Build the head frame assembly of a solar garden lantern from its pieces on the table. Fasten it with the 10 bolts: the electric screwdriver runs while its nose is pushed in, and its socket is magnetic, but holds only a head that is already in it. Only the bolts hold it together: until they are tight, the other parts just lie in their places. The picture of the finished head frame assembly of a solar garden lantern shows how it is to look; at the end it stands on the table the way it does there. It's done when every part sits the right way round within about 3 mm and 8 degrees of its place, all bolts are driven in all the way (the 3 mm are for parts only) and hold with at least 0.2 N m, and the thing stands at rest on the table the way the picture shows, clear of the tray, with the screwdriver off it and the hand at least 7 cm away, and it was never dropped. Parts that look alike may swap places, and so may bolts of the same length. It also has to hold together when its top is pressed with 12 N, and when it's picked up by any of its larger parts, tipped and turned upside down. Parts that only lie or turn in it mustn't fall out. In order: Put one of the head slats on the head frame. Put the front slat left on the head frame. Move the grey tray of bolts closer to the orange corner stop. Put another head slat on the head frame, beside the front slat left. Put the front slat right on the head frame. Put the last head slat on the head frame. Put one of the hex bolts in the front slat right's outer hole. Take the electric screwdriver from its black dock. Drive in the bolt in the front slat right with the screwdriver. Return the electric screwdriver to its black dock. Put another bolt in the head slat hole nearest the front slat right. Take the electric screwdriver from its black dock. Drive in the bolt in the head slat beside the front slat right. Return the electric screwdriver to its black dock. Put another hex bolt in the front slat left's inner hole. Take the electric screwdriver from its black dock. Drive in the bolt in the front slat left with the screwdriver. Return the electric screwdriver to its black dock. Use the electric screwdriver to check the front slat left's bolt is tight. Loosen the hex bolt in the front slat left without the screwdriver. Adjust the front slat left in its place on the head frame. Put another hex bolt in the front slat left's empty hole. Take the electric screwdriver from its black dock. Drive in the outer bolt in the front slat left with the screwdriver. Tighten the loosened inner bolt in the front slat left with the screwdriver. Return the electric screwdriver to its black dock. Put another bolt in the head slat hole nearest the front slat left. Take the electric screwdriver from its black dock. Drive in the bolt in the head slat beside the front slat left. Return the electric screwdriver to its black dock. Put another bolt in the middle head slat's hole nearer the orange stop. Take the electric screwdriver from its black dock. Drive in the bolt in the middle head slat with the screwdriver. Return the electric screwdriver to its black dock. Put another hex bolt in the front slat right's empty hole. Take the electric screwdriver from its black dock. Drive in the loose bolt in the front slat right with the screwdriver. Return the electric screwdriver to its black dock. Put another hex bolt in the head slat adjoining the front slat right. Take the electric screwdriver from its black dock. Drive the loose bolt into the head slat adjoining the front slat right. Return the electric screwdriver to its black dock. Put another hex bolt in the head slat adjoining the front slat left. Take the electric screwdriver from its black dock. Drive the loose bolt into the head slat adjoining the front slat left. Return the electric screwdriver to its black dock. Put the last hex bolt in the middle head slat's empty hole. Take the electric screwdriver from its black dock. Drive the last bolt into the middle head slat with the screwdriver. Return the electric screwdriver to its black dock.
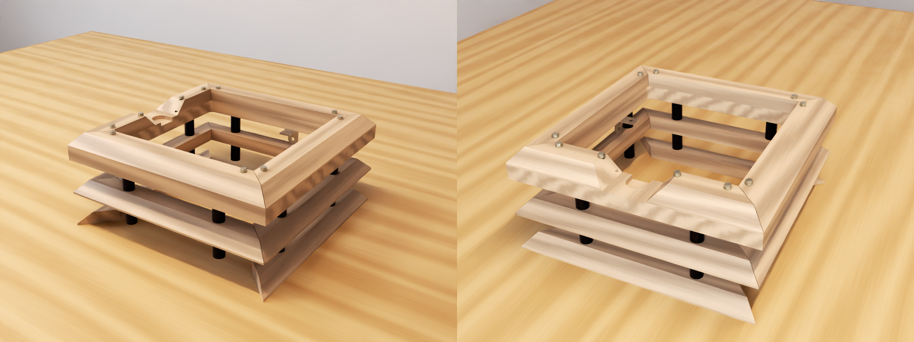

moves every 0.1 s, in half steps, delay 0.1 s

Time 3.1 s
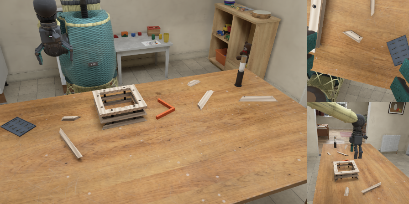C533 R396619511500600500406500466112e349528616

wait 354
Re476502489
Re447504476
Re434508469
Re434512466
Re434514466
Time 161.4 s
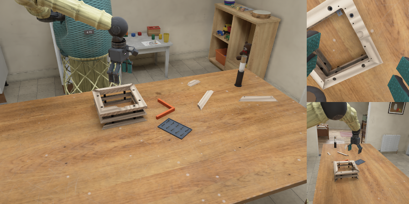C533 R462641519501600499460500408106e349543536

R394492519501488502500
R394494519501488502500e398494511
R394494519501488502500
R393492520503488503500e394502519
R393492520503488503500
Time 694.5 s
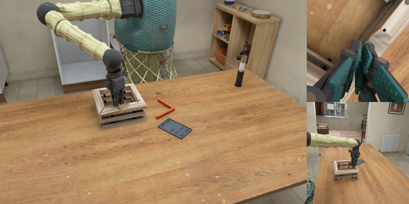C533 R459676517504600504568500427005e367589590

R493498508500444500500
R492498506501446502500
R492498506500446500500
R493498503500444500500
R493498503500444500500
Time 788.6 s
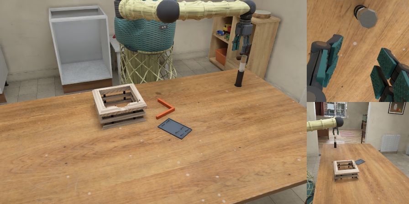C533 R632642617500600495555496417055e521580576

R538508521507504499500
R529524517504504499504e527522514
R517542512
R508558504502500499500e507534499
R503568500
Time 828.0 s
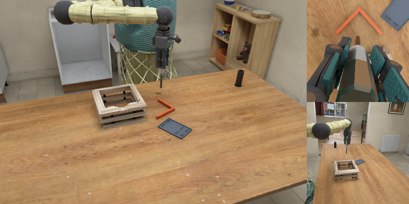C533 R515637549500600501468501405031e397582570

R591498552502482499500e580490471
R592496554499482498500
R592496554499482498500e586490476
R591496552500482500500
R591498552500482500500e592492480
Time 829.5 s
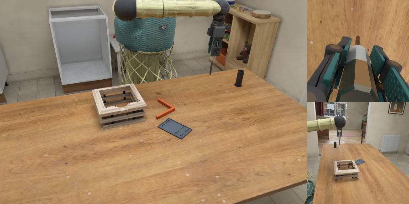C533 R588636590499600500518500402031e473574560

R591496555500484497500
R591496555500484497500e595504526
R590496554499482498500
R590500554500482500500e593506535
R588500552500482500500
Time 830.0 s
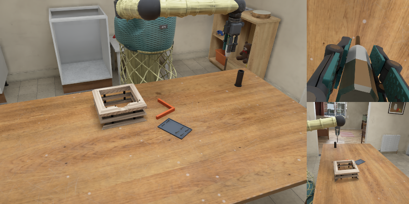C533 R612636605499600500534501406031e499574566

R583500549499484498500e584508540
R576498544499484498500
R568500540499486498500e566510537
R559498535499488498500
R547506529500490497500
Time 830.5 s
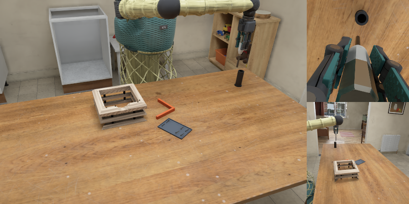C533 R634637617498600500548501412031e522576577

R536512522500494497500
R519530513500496500500e520522509
R505548506
R500564500e503536495
R500568500
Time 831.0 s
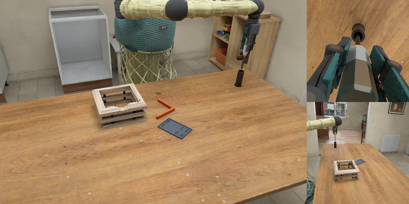C533 R642644623499600500553501415031e530580582

R501568502e505538496
R502566499
R502558499
R499548498e500530497
R497538503
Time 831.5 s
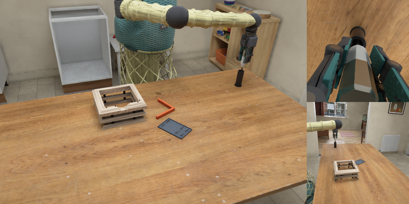C533 R643662622499600500553501415031e531589582

R497532503
R498522501
R500514503
hold
hold
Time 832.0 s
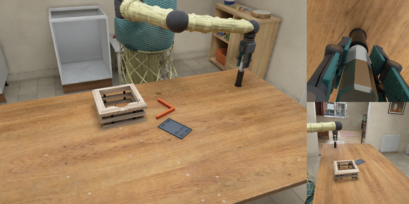C533 R642670623499600500553501415031e532594581

hold
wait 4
R501500502502500499519
hold
hold
hold
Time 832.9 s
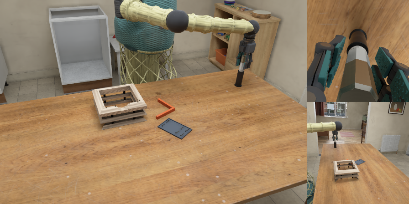C533 R642670623499600500553501415051e532594581

hold
hold
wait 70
R500492500
R500482500e497494500
R499464498
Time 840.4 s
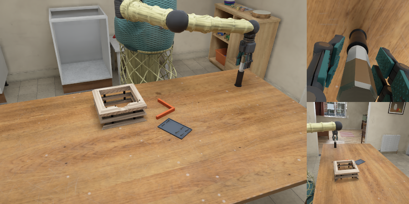C533 R642669623499600501552501415051e532593581

R497448500e496474498
R500426500e496462501
R500420503e497458503
R497420500e493460501
R492422491500500500503
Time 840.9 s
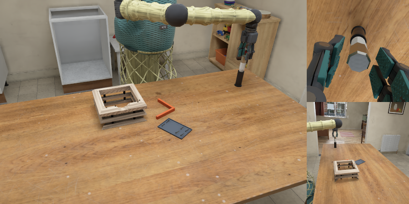C533 R642652623499600500553501415051e530586581

R477448475503498497503e466480481
R465468456506496495494
R451496442509494495500e432518454
R444514437511492494493
R442528434512492493500e416538450
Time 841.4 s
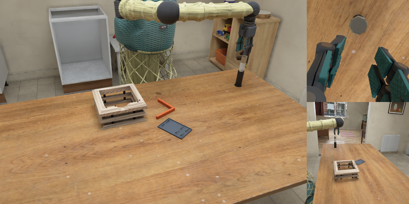C533 R633643613503600505556503417043e520581575

R439530428512492493500e411542451
R434532425512492493500e407546455
R434532425511492491495
R432534426511492491500e405546466
R434526422511492491500
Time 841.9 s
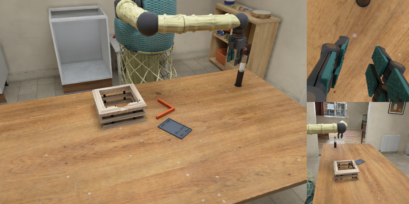C533 R616652594510598516562506422039e495592562

R434530422512492493500e411544476
R438528424511494491496
R437532425511494491500e416544485
R434530425511492491497
R433530423511492491500e422542493
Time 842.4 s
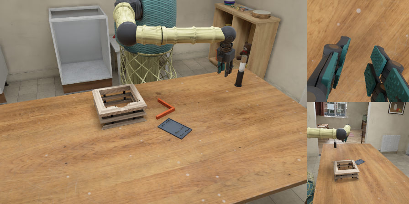C533 R599660573517595527568509427031e471603556

R438522424510492490500
R441528427510492490500
R440526425510492490495e441532504
R434532425511494491500
R431532422510494490500e445532508
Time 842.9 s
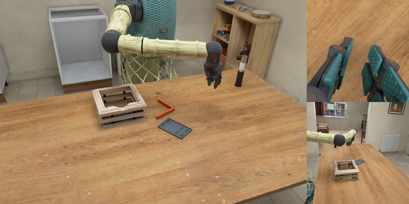C533 R582667552523590538574509433027e452613555

R432534426510494490500
R436530428510492490496e458530511
R438534429510492490500
R437534425507494489497e471528508
R434536428507494489500
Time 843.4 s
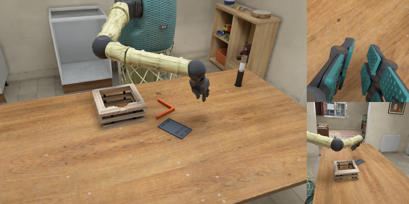C533 R564675532530583547579507439019e440620557

R435530429508494488500
R436530431510494490500e489524506
R438532429510494490496
R443528436507494489500
R448524442505496491500e510518502
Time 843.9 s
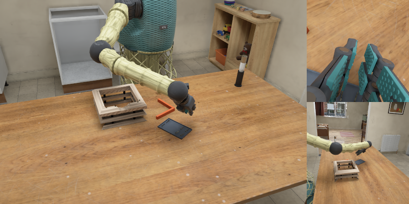C533 R546684513535575556583503444015e436627559

R458528452505496493500
R470532463503498495500
R484536480
R492532491500498500503
R499522498500498500503
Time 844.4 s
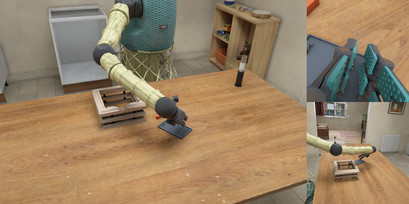C533 R537693503538571560584500446015e439632560

R502514499500500500496
hold
hold
hold
hold
hold
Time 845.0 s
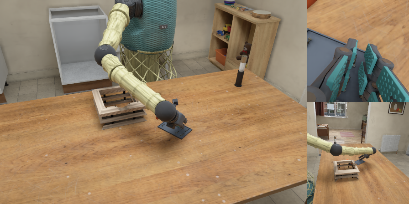C533 R537695502538571560584500446015e441633560

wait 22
R501500502500500500503
R504502505
R505504506498502501493
R506508511
R506512513500502500500e490514503
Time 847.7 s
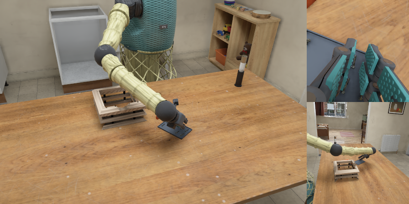C533 R538696503538571560584500446011e440633560

R506514511
R505514506
R504506502
R501504502
R500502500
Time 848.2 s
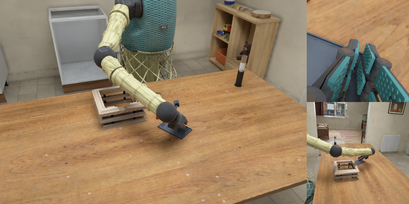C533 R539699505538571559584500445010e440636560

hold
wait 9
R500502500500502500495
R500502500500502500495
hold
hold
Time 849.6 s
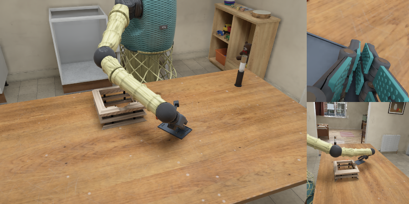C533 R539699505539571559583500444006e439636560

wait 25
R501498502
R501492502
R500480500
R498462501
R497444503498498501500
R491424502495498504500e475468497
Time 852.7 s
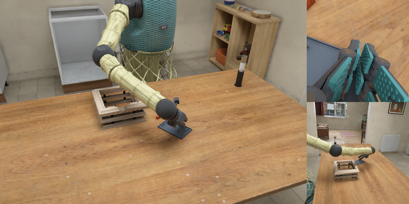C533 R539694505539571559583500444006e438634560

R481410502492500506500
R459412507486502511500
R443424513478502518500
R427448515474502521500e415450512
R419472514470500524500
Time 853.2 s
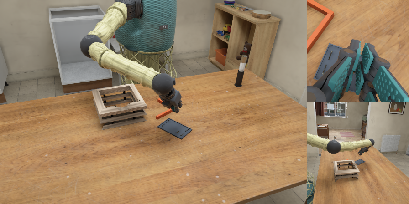C533 R529673507531582548583501444006e424621560

R413490514467500526500
R410494513467502526500e420466526
R410496516467502526500
R410496516467502526500
R411498518467502526500e428478532
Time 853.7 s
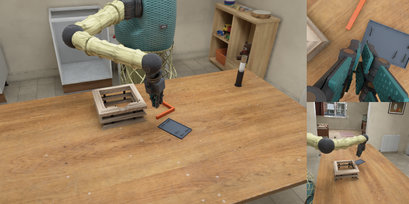C533 R505670510510597520581503441006e402610566

R410496519466502525500
R410496519466502525500
R410492516467502526500
R411494518466502528500e441492538
R410494519465502526500
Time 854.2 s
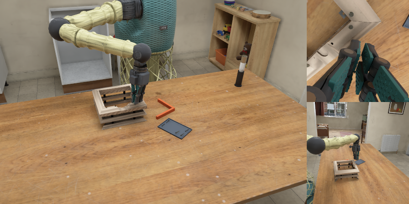C533 R480670515488599488579503439006e383605576

R410496519466504525500
R414494518468504524500
R423496516472502523500
R429496514474502521500
R441500509477502516500
